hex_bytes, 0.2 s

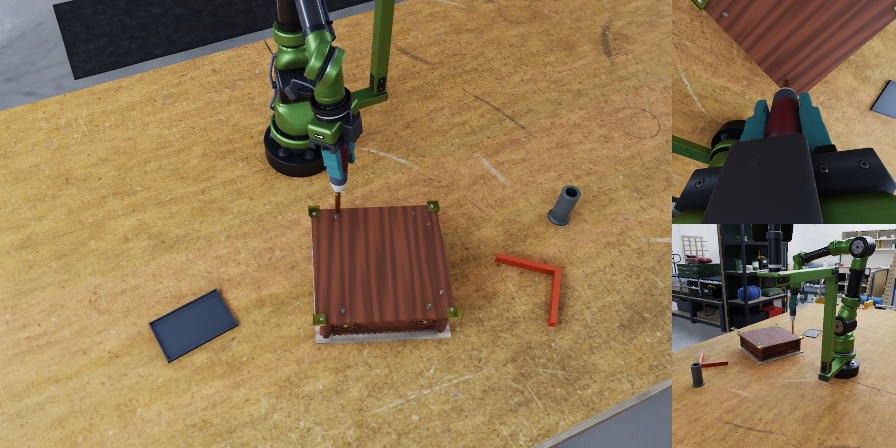R 17 840 735, 13 99 -8, -48 0 -88, 34. Camera 1097, 1 81 58, 100 -1 0

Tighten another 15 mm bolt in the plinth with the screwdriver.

7CB801835800800800BD3
